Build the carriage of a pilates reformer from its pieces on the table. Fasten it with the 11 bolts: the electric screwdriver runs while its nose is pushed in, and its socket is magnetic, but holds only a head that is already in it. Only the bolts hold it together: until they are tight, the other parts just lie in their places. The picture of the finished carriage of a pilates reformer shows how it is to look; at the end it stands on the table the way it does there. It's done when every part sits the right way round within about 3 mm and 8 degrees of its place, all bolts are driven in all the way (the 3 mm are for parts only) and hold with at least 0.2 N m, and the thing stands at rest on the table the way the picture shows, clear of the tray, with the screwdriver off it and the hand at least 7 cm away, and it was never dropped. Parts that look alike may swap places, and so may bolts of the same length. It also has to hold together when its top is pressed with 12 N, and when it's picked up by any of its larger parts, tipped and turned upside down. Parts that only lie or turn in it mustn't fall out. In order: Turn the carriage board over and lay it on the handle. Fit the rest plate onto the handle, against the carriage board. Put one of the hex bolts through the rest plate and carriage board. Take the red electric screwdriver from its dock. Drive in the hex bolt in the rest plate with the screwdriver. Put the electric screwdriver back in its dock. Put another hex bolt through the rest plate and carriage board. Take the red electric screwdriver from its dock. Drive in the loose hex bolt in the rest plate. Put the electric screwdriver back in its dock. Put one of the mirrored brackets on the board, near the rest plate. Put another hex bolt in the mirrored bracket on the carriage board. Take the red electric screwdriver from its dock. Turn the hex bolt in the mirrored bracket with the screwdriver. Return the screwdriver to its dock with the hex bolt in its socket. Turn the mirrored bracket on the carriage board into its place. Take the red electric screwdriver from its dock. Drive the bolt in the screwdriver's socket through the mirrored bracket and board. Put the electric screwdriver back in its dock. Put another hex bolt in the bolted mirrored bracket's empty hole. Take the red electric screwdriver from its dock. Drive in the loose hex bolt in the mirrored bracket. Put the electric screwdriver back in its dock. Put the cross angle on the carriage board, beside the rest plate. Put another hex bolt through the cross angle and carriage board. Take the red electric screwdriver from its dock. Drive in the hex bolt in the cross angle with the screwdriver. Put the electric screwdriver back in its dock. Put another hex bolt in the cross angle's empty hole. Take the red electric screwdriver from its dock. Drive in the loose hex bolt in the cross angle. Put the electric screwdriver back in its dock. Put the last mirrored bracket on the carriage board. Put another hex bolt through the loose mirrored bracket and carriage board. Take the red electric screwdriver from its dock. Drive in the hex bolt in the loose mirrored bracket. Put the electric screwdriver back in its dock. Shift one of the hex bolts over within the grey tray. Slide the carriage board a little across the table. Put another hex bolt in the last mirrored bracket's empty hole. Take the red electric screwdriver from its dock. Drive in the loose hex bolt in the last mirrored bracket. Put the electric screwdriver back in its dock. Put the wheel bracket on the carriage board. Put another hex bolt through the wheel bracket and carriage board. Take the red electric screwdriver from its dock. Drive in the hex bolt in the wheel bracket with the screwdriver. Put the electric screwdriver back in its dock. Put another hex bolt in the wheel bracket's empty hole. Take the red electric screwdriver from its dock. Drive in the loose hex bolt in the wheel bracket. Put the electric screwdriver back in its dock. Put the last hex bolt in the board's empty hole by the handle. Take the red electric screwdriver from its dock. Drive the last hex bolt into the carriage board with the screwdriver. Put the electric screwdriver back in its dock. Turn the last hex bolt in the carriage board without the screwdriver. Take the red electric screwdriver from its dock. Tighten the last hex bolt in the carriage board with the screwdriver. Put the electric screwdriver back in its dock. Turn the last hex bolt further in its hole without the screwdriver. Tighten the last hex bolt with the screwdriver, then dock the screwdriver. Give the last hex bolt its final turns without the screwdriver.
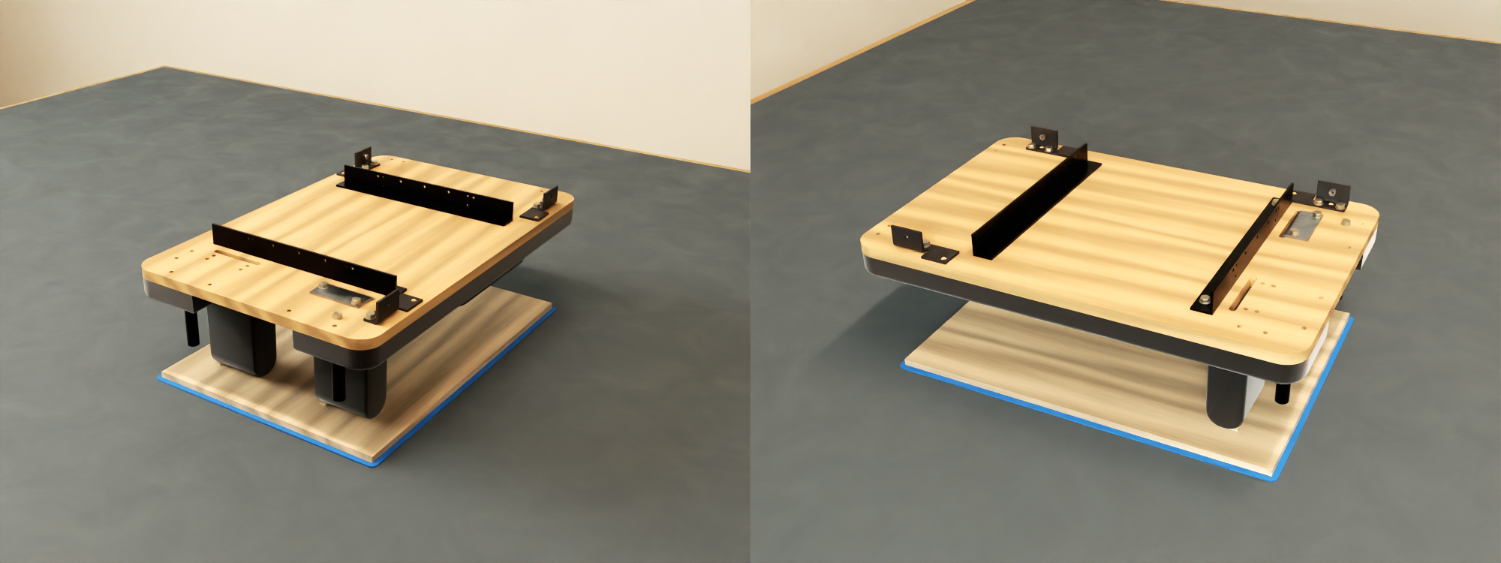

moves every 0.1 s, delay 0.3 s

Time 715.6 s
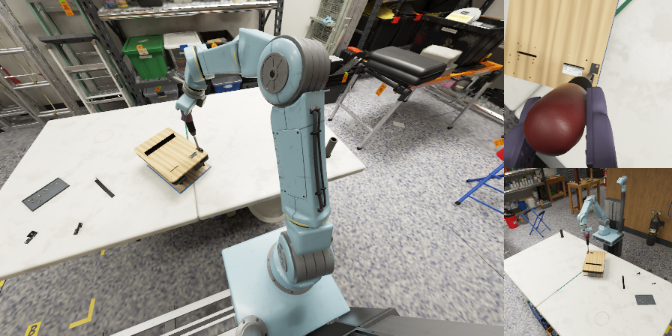C552 R442591390454588511524500597034e519530326

R501499501
hold
hold
hold
hold
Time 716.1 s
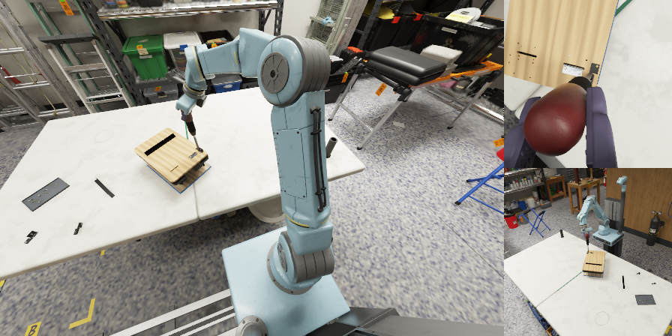C552 R442591390454588511524500597034e519530326

hold
hold
hold
hold
hold
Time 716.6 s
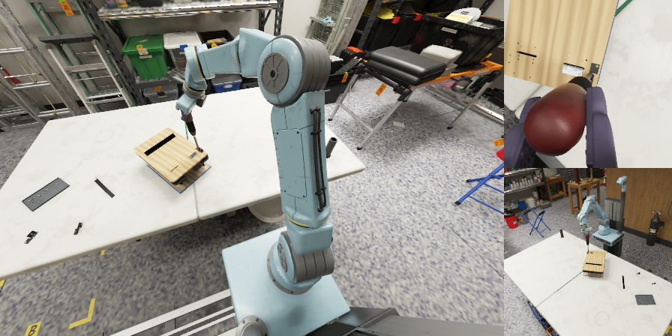C552 R442591390454588511524500597034e519530326

hold
hold
hold
hold
hold
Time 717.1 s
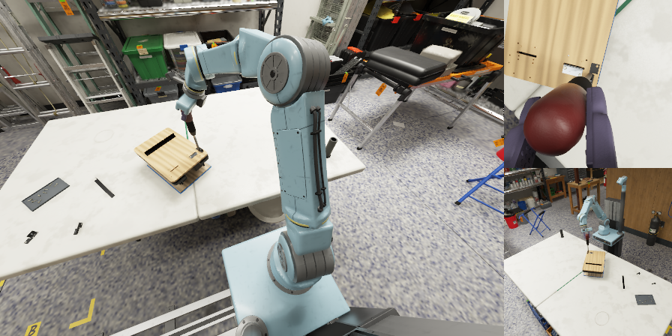C552 R442592390454588511524500597034e519530326

hold
hold
hold
hold
hold
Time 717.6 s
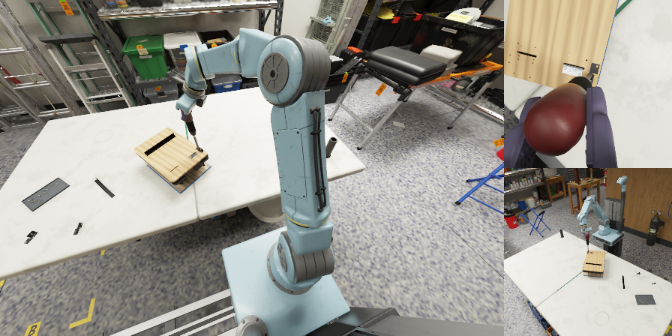C552 R442592390454588511524500597034e519530326

R500501501
R500502501
R499502501
R499502501
R500503501
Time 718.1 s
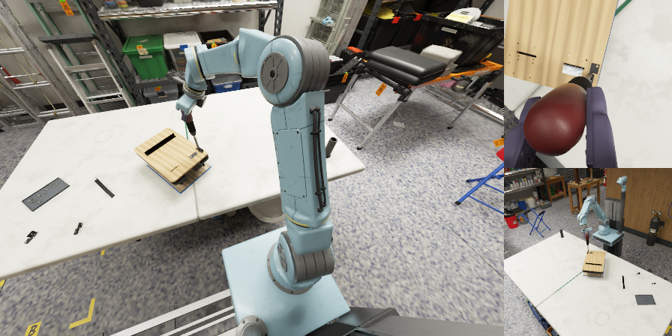C552 R442592390454588511524500597034e519530326

R500503501
R499503500
R499499500
hold
hold
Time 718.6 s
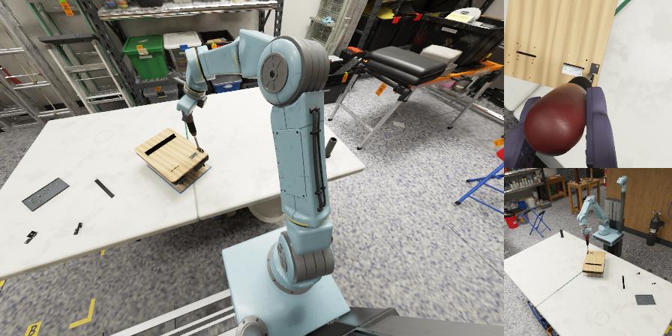C552 R442593391454588511524500597034e519530327

hold
hold
hold
hold
hold
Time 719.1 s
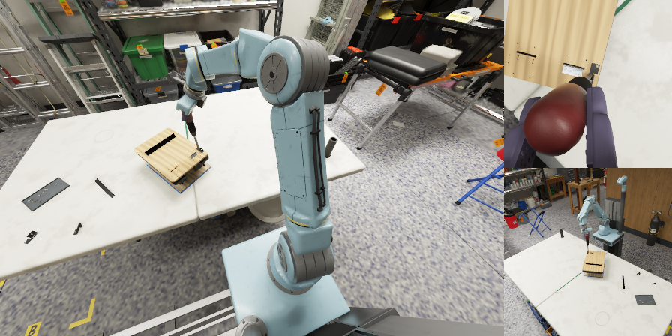C552 R442592390454588511524500597034e519530327

hold
hold
hold
hold
hold
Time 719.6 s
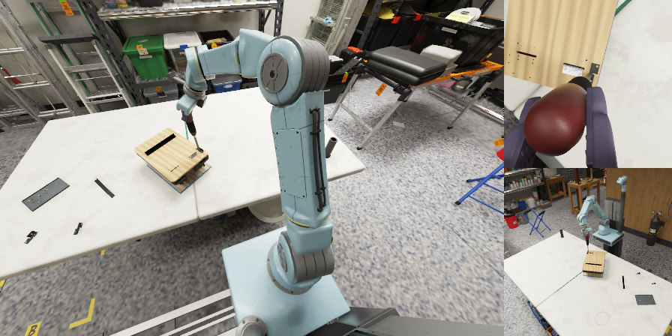C552 R442592390454588511524500597034e519530327

hold
hold
hold
hold
hold
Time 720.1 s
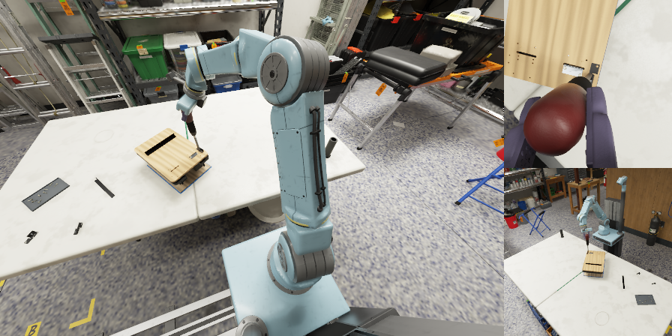C552 R442592390454588511524500597034e519530327

hold
hold
hold
hold
hold
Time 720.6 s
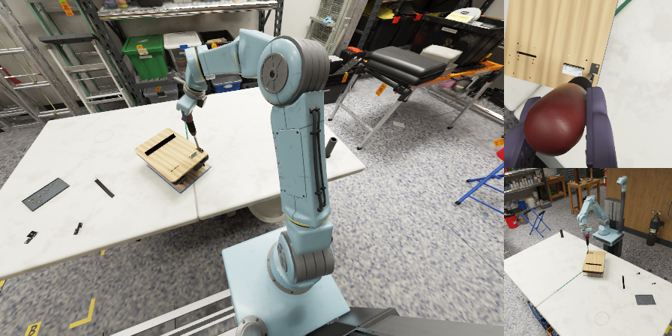C552 R442592390454588511524500597034e519530327

hold
hold
hold
hold
hold
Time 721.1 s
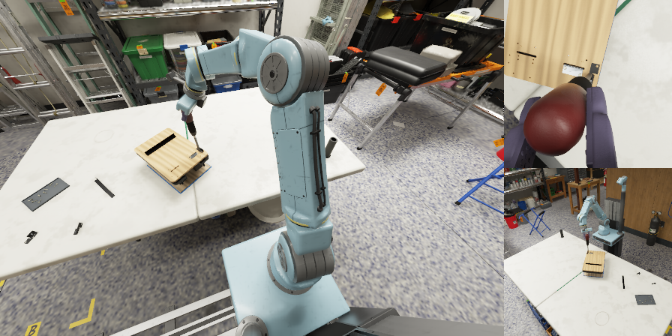C552 R442592390454588511524500597034e519530327

hold
hold
hold
hold
hold
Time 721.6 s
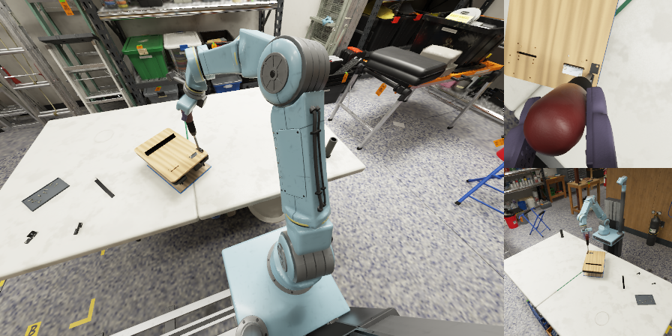C552 R442592390454588511524500597034e519530327

hold
hold
hold
hold
hold
